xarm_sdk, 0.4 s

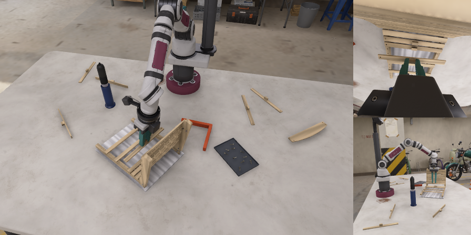R 469 -44 96, -8 -20 -98, 90 -43 1, 17. Camera 993 191 765, -69 -16 -70, -22 98 -1
arm.set_servo_cartesian([469.1, -43.8, 95.7, 179.4, 12.3, 64.5])
arm.set_gripper_position(182)

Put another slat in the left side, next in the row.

arm.set_servo_cartesian([474.3, -49.5, 57.2, 180.7, 11.6, 62.6])
arm.set_gripper_position(141)
